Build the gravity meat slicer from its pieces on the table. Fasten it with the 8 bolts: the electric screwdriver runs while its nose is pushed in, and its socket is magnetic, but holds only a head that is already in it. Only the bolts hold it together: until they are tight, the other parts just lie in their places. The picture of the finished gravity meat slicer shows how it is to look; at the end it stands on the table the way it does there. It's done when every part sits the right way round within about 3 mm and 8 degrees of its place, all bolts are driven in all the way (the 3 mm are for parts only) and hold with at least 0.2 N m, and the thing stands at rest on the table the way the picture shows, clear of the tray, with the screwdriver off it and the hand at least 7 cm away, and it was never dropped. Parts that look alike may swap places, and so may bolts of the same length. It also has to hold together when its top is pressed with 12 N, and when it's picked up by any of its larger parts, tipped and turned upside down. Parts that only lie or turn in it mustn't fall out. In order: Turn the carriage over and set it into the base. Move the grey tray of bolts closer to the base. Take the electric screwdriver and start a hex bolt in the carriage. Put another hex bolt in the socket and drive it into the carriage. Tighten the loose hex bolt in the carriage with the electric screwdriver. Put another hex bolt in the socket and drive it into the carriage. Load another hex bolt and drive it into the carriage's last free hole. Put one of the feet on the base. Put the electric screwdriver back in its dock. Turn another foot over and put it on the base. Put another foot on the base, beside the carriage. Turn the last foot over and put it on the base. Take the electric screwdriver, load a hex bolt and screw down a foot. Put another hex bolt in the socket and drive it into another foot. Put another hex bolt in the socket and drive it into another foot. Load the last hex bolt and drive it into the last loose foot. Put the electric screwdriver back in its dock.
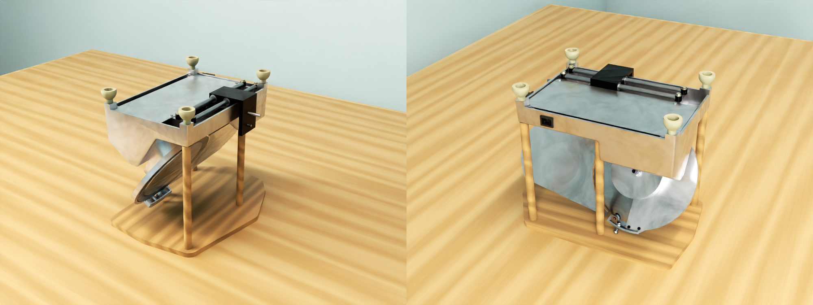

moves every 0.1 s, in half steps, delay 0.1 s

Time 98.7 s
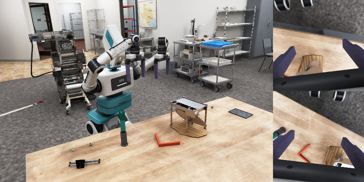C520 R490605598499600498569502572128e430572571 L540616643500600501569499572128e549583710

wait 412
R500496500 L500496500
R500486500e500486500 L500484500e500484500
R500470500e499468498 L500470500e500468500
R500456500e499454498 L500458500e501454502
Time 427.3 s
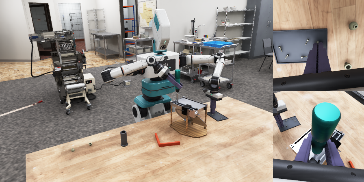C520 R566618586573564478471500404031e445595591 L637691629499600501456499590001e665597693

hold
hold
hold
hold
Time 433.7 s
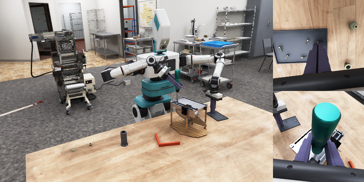C520 R566618586573564478471500404031e445595591 L637691629499600501456499590001e665597693

hold
hold
hold
hold
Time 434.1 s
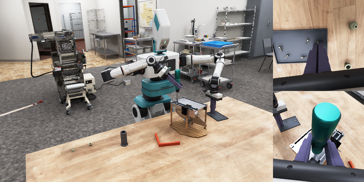C520 R566618586573564478471500404031e445595591 L637691629499600501456499590001e665597693

hold
hold
hold
hold
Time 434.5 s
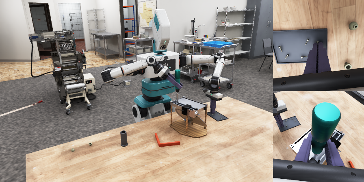C520 R566618586573564478471500404031e445595591 L637691629499600501456499590001e665597693

hold
hold
hold
hold
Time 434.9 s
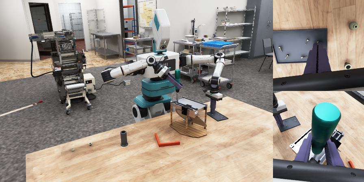C520 R566618586573564478471500404031e445595591 L637691629499600501456499590001e665597693

hold
hold
hold
hold
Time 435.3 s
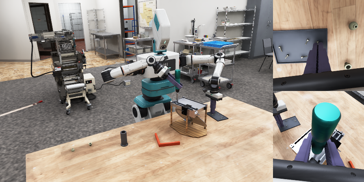C520 R566618586573564478471500404031e445595591 L637691629499600501456499590001e665597693

hold
hold
hold
hold
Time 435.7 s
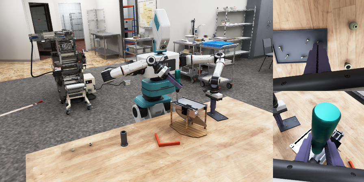C520 R566618586573564478471500404031e445595591 L637691629499600501456499590001e665597693

hold
hold
hold
hold
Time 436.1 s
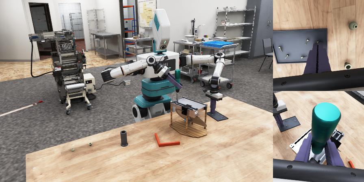C520 R566618586573564478471500404031e445595591 L637691629499600501456499590001e665597693

hold
hold
hold
hold
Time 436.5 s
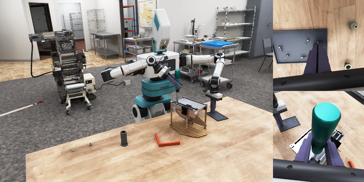C520 R566618586573564478471500404031e445595591 L637691629499600501456499590001e665597693

hold
hold
hold
hold
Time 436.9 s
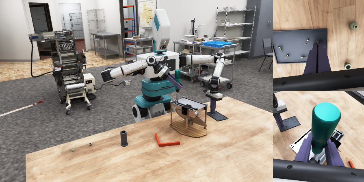C520 R566618586573564478471500404031e445595591 L637691629499600501456499590001e665597693

hold
hold
hold
R502506499
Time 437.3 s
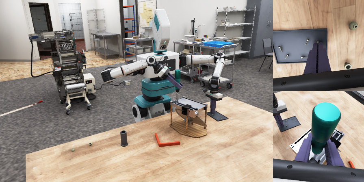C520 R566618586573564478471500404031e445595591 L637691629499600501456499590001e665597693

R502500499
R502494499
R502484499
R501474497
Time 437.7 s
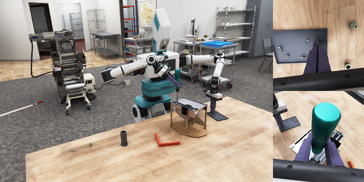C520 R566617586573564478471500404031e445595591 L637691629499600501456499590001e665597693

R508462490
R518466480
R531476462
R541486447
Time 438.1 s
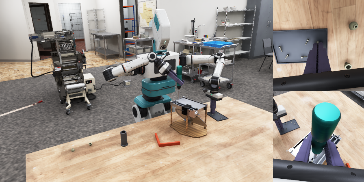C520 R569611582573565478471500404031e448593589 L637691629499600501456499590001e665597693

R547494439
R550496437
R553496433e551496483
R553498433
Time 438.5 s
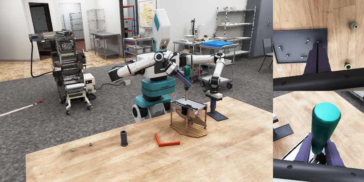C520 R578610571573565479471501404031e458593585 L637691629499600501456499590001e665597693

R549496438
R542496446
R531496462
R520498476
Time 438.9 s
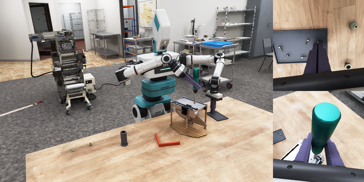C520 R590610556573565478471500404031e470592582 L637691629499600501456499590001e665597693

R511498487
hold
hold
hold
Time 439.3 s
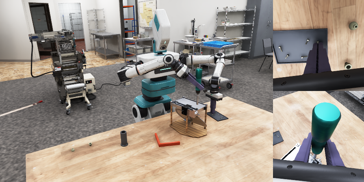C520 R592610554573565478471500404031e473592581 L637691629499600501456499590001e665597693

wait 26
R500500500
R501504502
R501508502
R501510502
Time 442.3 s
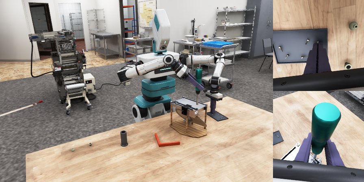C520 R592610554573564478471500404031e473593581 L637691629499600501456499590001e665597693

R498510501
R498510501
R500508500
R500510500
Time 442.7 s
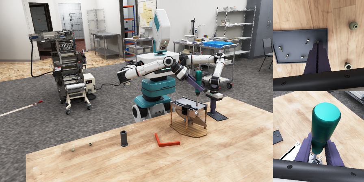C520 R592613554573564478471500404031e472594581 L637691629499600501456499590001e665597693

R500510500
R498508501
R498506501
R500506500
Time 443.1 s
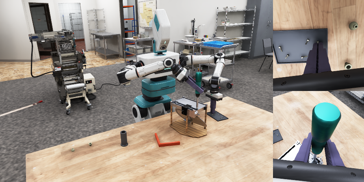C520 R592615554573564478471500404031e472595581 L637691629499600501456499590001e665597693

R500506500
R498506501
R500510500
R500498500500500500500 L500500500
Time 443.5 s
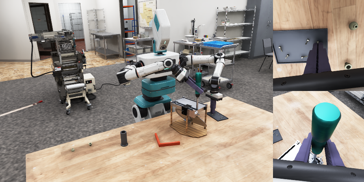C520 R592616554574564478471500404031e471596581 L637691629499600501456499590001e665597693

hold
hold
hold
hold
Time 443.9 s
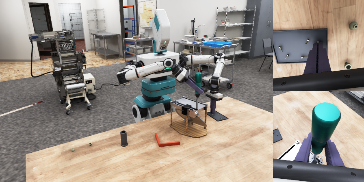C520 R592616554573564478471500404031e472596581 L637691629499600501456499590001e665597693

hold
hold
hold
R500502500
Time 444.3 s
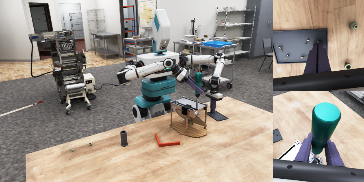C520 R592616554573564478471500404031e472595581 L637691629499600501456499590001e665597693

R500506500
R498510501
R500512500
R499512498
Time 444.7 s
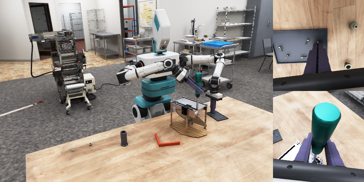C520 R592616554574564477471499404031e471596581 L637691629499600501456499590001e665597693

R499512498
R500514500
hold
R502514503
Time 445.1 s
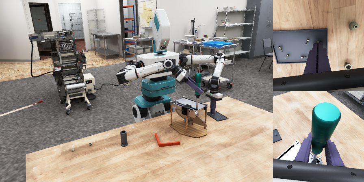C520 R592616554574563477471499404031e471596581 L637691629499600501456499590001e665597693

R502514503
R501516502
R501516502
hold
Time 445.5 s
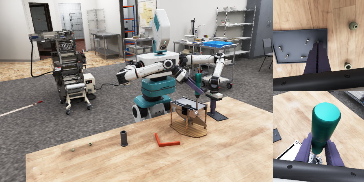C520 R592617554573564477471499404031e471596581 L637691629499600501456499590001e665597693

R504516502
R504518502
hold
hold
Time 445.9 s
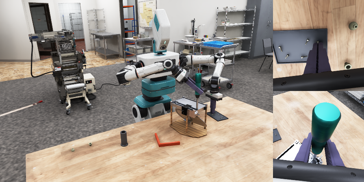C520 R592617554573564477471498404031e471596581 L637691629499600501456499590001e665597693

hold
hold
hold
hold
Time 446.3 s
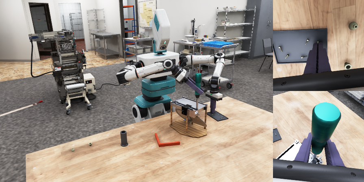C520 R592617554573564477471498404031e471596581 L637691629499600501456499590001e665597693

hold
R504520502
hold
R504518502504498500500
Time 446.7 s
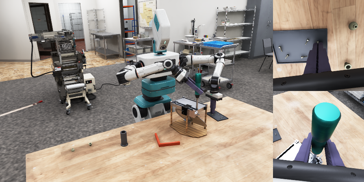C520 R592617554573564477471498404031e471596581 L637691629499600501456499590001e665597693

hold
hold
hold
hold
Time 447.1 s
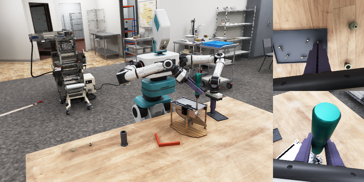C520 R592617554573564478472499404031e471596581 L637691629499600501456499590001e665597693

hold
hold
hold
hold
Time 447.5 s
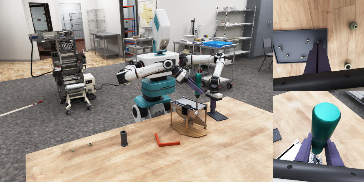C520 R592617554574564477472499404031e471596581 L637691629499600501456499590001e665597693

Re525574494
hold
hold
hold
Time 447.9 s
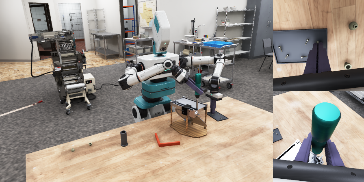C520 R592618554574564478472500404030e474605581 L637691629499600501456499590001e665598693

R503512501
hold
R502514499
hold
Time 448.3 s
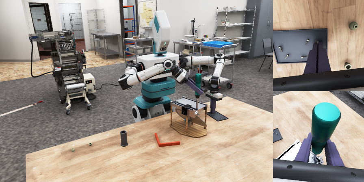C520 R592617554573564478472500404030e474605581 L637691629499600501456499590001e665598693

R502514499
hold
R502516499
hold
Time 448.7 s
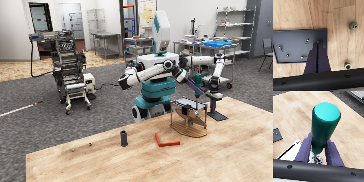C520 R592618554574564478472500404030e474605581 L637691629499600501456499590001e665598693

hold
hold
hold
R503516501
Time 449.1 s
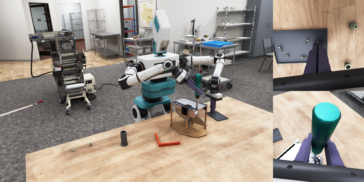C520 R592618554574564478472500404030e474605581 L637691629499600501456499590001e665598693

hold
hold
hold
hold
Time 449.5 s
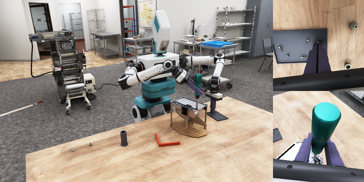C520 R592618554574564478472500404030e474605581 L637691629499600501456499590001e665598693

hold
R502516499
R502514499
R502508499
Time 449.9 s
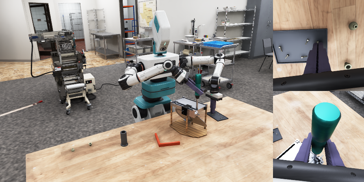C520 R592618554574564479472500404030e474605581 L637691629499600501456499590001e665598693

R502500499
R503492501
R503486501
R501476502
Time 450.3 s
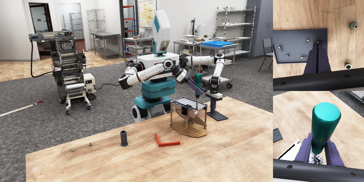C520 R592617554573565478472500404030e474605580 L637691629499600501456499590001e665598693

R499468503
R499476503
R500486500
R500492500
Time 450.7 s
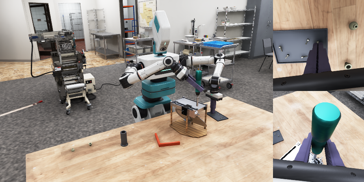C520 R592612554574564478472500404030e475603580 L637691629499600501456499590001e665598693

hold
hold
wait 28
R500500500
R497504499
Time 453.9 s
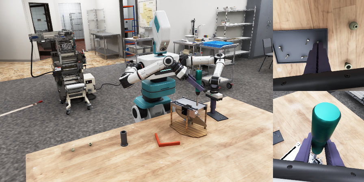C520 R592612554574564478472500404030e476602580 L637691629499600501456499590001e665598693

R497508499
R497508499
R500508500
R500506500
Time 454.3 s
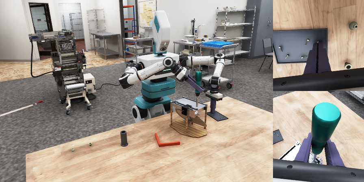C520 R592614554574564478472500404030e475603580 L637691629499600501456499590001e665598693

R498506501
R498506501
R500506500
R500504500
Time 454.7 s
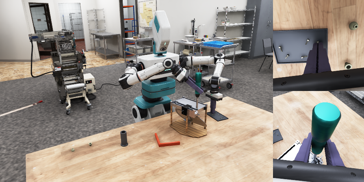C520 R592616554574564478472500404030e475604580 L637691629499600501456499590001e665598693

R500504500
R500504500
R498508501
R500498500
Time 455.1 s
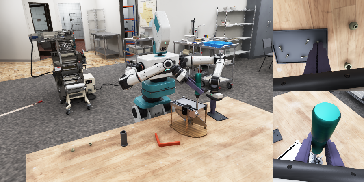C520 R592617554574564478472500404030e474605580 L637691629499600501456499590001e665598693

R500498500
hold
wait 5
R500502500
R500508500
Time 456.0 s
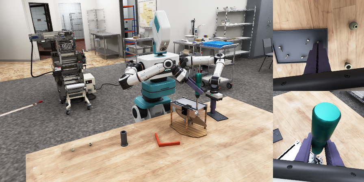C520 R592617554573564479472501404030e475605580 L637691629499600501456499590001e665598693

R500514500
R500514500
R500518500
hold
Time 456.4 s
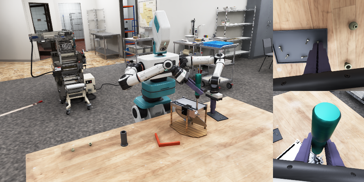C520 R592618554574564478472500404030e474605581 L637691629499600501456499590001e665598693

R501516497
hold
R502516499
R502518499
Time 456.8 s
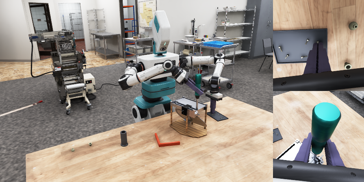C520 R592618554574564478472500404030e474606581 L637691629499600501456499590001e665598693

hold
hold
R502520499
hold
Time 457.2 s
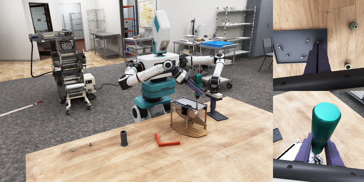C520 R592618554574564478472500404030e474606581 L637691629499600501456499590001e665598693

hold
hold
hold
R501518497
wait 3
R502520499
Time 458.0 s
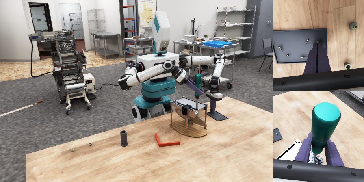C520 R592618554574564478472500404030e474606581 L637691629499600501456499590001e665598693

hold
hold
hold
hold
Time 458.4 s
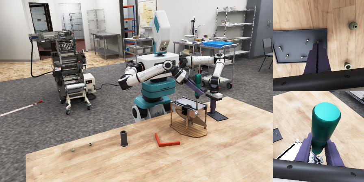C520 R592618554574564478472500404030e474606581 L637691629499600501456499590001e665598693

R502518499
hold
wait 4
Re519544500
hold
